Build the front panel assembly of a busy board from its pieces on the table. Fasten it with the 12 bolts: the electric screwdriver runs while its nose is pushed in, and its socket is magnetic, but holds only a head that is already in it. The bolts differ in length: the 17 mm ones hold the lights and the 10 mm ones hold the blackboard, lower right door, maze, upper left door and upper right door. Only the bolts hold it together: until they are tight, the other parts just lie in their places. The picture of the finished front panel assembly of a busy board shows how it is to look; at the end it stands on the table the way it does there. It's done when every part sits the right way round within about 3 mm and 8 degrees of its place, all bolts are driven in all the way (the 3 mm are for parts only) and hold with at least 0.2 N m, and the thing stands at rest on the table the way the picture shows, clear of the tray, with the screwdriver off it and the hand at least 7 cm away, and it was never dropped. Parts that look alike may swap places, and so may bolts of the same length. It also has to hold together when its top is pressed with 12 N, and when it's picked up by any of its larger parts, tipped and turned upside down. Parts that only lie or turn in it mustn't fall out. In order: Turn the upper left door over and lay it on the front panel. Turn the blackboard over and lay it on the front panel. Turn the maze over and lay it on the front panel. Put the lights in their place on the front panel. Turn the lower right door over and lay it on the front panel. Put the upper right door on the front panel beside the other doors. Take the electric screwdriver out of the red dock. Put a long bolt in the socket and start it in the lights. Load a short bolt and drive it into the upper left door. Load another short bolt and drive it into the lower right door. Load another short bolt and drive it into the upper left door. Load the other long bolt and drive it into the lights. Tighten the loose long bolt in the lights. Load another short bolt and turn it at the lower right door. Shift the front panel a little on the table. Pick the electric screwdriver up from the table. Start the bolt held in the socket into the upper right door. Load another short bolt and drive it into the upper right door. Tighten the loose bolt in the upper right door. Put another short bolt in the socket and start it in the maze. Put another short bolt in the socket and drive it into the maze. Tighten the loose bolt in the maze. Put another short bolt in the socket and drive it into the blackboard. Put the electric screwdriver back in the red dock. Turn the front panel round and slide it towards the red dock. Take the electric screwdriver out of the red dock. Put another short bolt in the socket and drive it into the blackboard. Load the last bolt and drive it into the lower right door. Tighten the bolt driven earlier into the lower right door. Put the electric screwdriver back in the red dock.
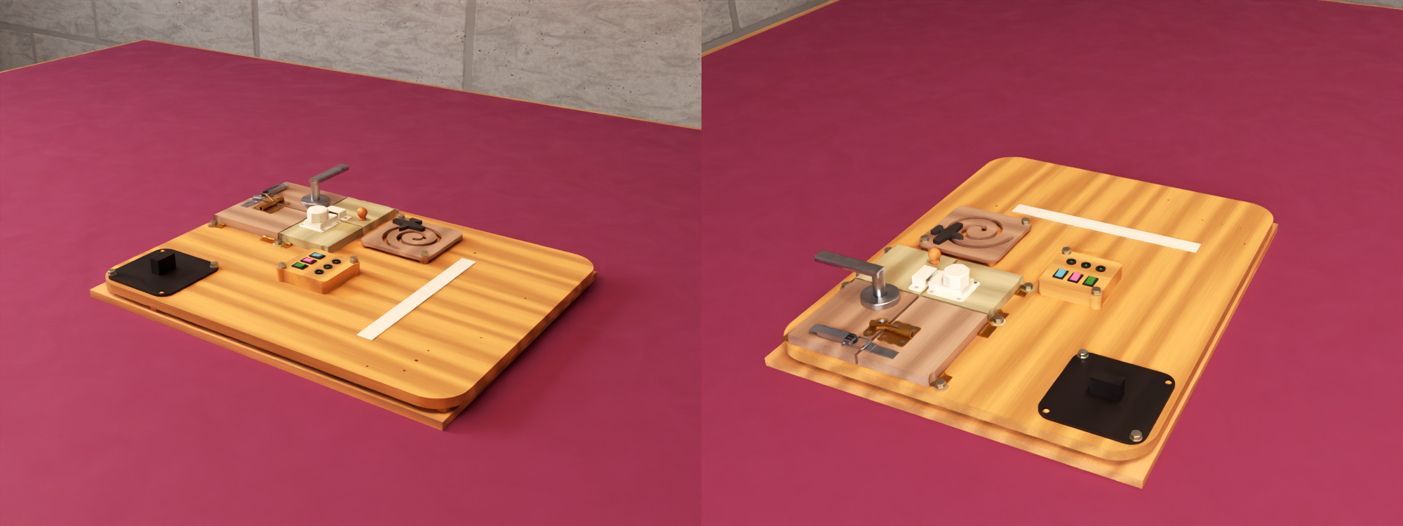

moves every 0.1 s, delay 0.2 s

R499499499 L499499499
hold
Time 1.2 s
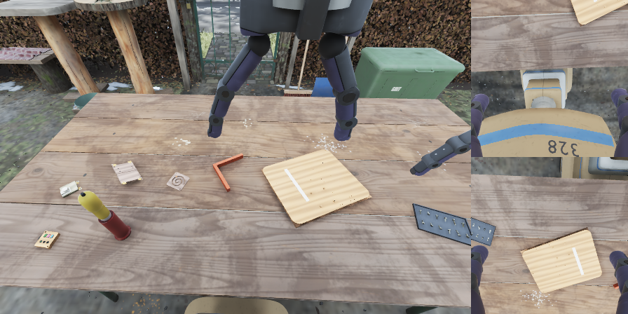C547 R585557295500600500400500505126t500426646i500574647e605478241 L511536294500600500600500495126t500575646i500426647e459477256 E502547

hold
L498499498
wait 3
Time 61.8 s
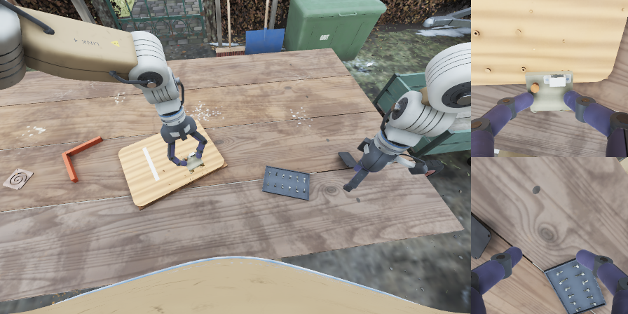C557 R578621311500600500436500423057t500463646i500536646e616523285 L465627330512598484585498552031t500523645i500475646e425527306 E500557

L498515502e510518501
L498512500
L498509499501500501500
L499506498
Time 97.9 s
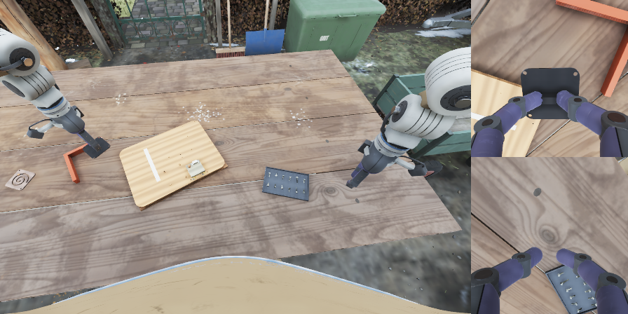C557 R579623311500600500435500424014t500484646i500515647e617524285 L387626343499600500420499560013t500515645i500486647e386534293 E500557

B504486451
B505482440
B505480435
B505480432
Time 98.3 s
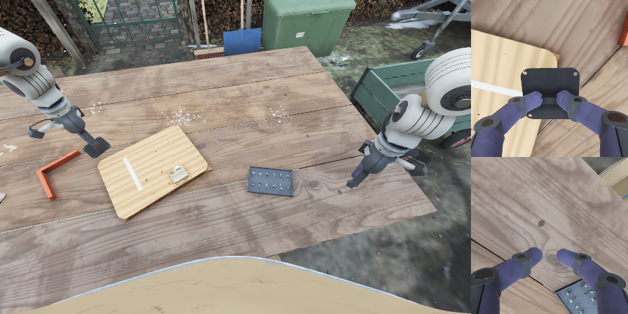C557 R580623311500600500435500424014t500484646i500515647e616524287 L387626343499600500420499560013t500515645i500486647e384534290 E500557

B505481436
B505483442
B504486454
B502490469
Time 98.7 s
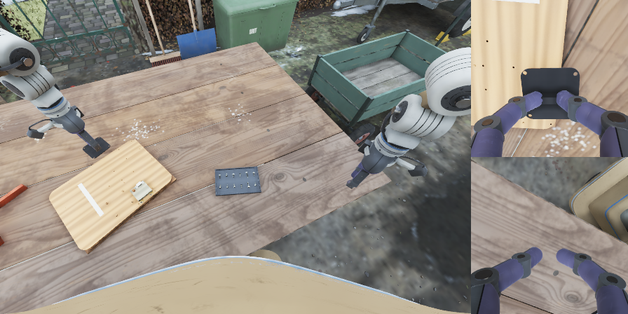C557 R579623311500600500435500424014t500484646i500515647e615524286 L387626343499600500420499560013t500515645i500486647e383534290 E500557

B501496486
hold
hold
hold
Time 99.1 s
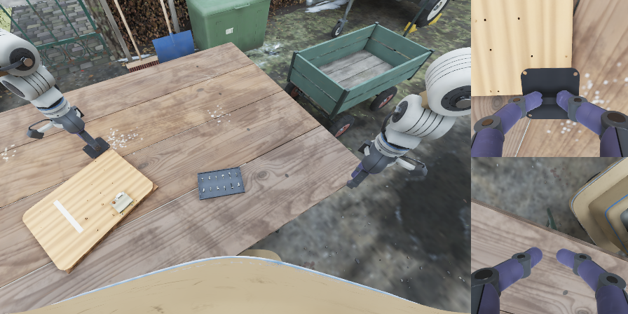C557 R579623311500600500435500424014t500484646i500515647e616524284 L387625343498600500420499560013t500515645i500486647e385534293 E500557

hold
hold
hold
hold
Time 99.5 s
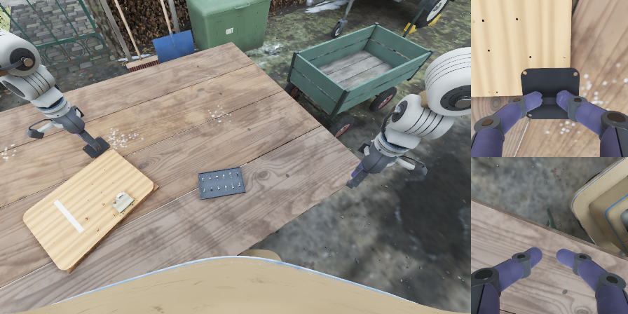C557 R579623311500600500435500424014t500484646i500515647e617524284 L387626343499600500420499560013t500515645i500486647e386534293 E500557

Li500512495
hold
hold
Li500511496
hold
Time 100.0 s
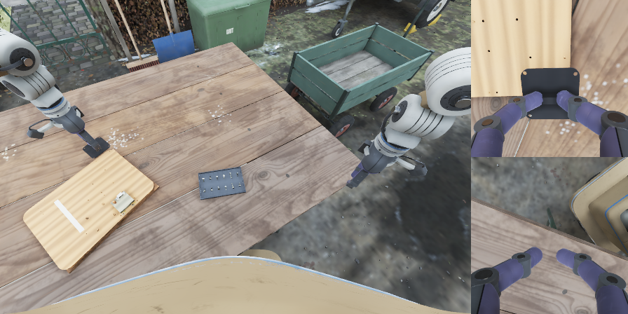C557 R579623311500600500435500424014t500484646i500515647e617524284 L387626343499600500420499560013t500515645i500486646e386534293 E500557

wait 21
L501500498
L500503498
L500508497
L500514496499500500500
L500519496498500499500
L500522496
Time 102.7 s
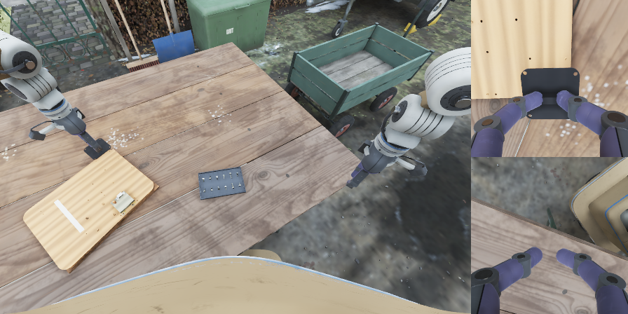C557 R579623311500600500435500424014t500484646i500515647e617524284 L387628343499600500420499560013t500515645i500486646e386535293 E500557

L500520496
L500515497500499500500
L500511498
L501507498
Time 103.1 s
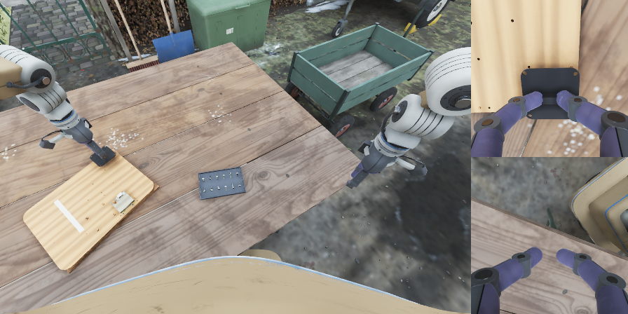C557 R579623311500600500435500424014t500484646i500515647e617524284 L387636342500600498420501560013t500515645i500486646e388541294 E500557

L501503498
hold
hold
hold
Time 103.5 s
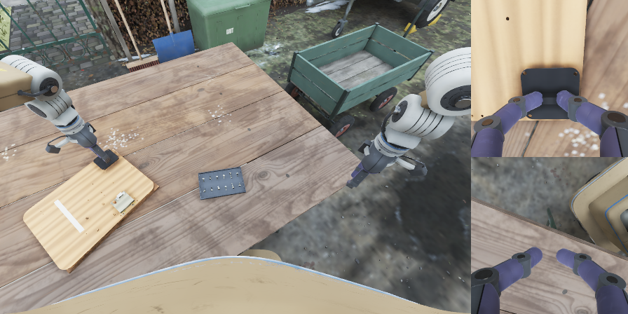C557 R579623311500600500435500424014t500484646i500515647e617524284 L387641342500600498419501559013t500515645i500486646e390544295 E500557

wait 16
L500500499
L500501499499500499500
L500501498
L500501498
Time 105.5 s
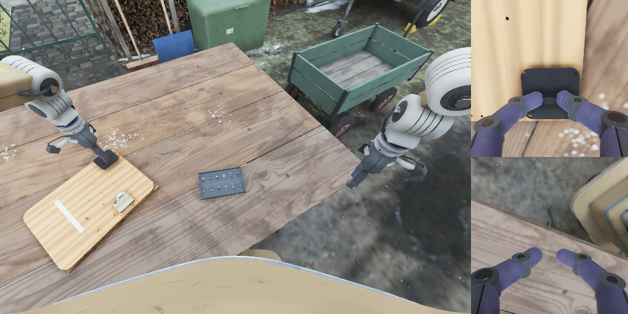C557 R579623311500600500435500424014t500484646i500515647e617524284 L387642342500600498419501559013t500515645i500486646e390544295 E500557

L500501498
L501500498
L501500498
hold
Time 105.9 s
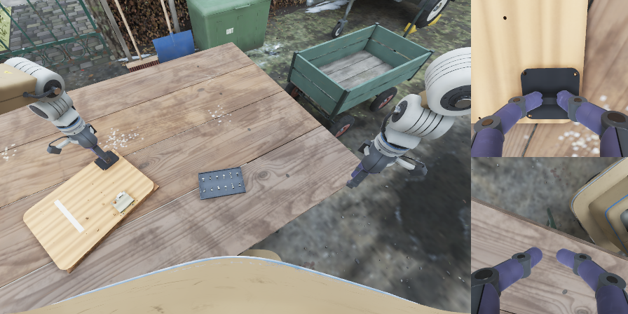C557 R579623311500600500435500424014t500484646i500515647e617524284 L386643342501600497419503559013t500515645i500486646e391546296 E500557

hold
hold
Li500512496
hold
hold
hold
hold
hold
Li500512495
hold
hold
Lt500493498
hold
hold
L500499498
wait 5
Lt500496499i500507498
Lt500499500i500501500
Lt500502500i500498500
Lt500504500i500497500
Lt500503500
hold
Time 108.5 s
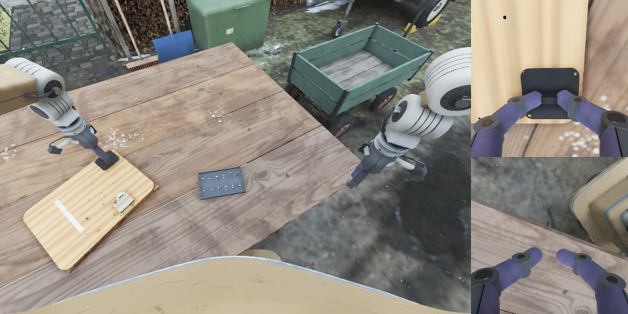C557 R579623311500600500435500424014t500484646i500515647e617524284 L386643342501600497419502559015t500516646i500484647e391546296 E500557

hold
Lt500502501
hold
Lt500503501
hold
L500498498
L500497498
L501495498t500502500
L501491498t500503500i500495500
L500487498
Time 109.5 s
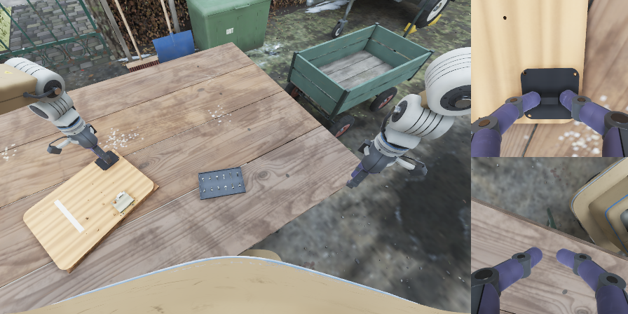C557 R579623311500600500435500424014t500484646i500515647e617524284 L386643342501600497419503559021t500520646i500483647e391546296 E500557

L500482498
L501477498
L501478498
L501487498
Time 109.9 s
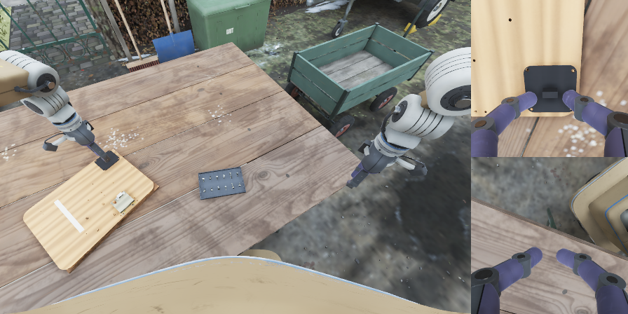C557 R579623311500600500435500424014t500484646i500515647e617524284 L387638342501600497419502559028t500522646i500478647e389542295 E500557

hold
hold
hold
hold
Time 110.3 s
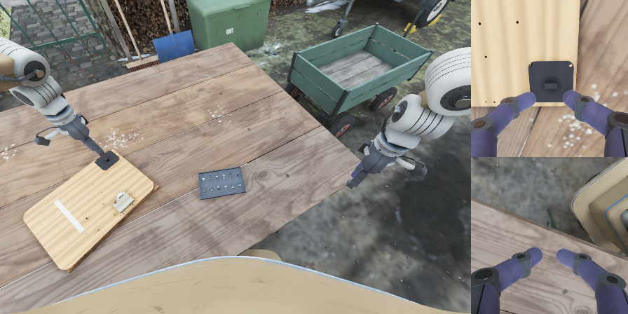C557 R579623311500600500435500424014t500484646i500515647e617524284 L387632342501600497419502559028t500523646i500478647e388539294 E500557

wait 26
Lt500503500i500497500
L500498495
L499497492501499500500t500506500i500494500
L498496487501498500500t500508500i500492500
L498495482501497501500t500506500i500494500
